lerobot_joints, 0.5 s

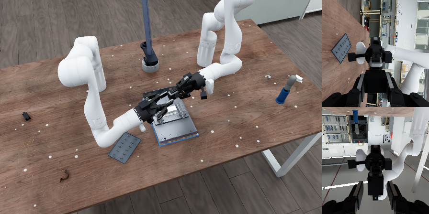R joints -8 64 -6 103 -74 99 -14, 444 -66 222, -20 96 17, -98 -21 0, 42. L joints 16 43 8 132 -111 84 82, 434 -23 229, 20 -97 -17, 4 -16 99, 33. Camera 1131 -337 1096, -58 21 -78, 32 95 1
{"right_j1.pos": -8.5, "right_j2.pos": 63.8, "right_j3.pos": -6.0, "right_j4.pos": 103.3, "right_j5.pos": -73.8, "right_j6.pos": 98.7, "right_j7.pos": -14.2, "right_grip.pos": 50, "left_j1.pos": 15.8, "left_j2.pos": 43.1, "left_j3.pos": 8.2, "left_j4.pos": 131.6, "left_j5.pos": -110.6, "left_j6.pos": 83.6, "left_j7.pos": 82.3, "left_grip.pos": 39}

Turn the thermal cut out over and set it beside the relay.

{"right_j1.pos": -8.9, "right_j2.pos": 63.9, "right_j3.pos": -5.8, "right_j4.pos": 102.9, "right_j5.pos": -73.3, "right_j6.pos": 99.1, "right_j7.pos": -14.4, "right_grip.pos": 48, "left_j1.pos": 15.8, "left_j2.pos": 43.1, "left_j3.pos": 8.3, "left_j4.pos": 131.6, "left_j5.pos": -110.6, "left_j6.pos": 83.6, "left_j7.pos": 82.3, "left_grip.pos": 0}
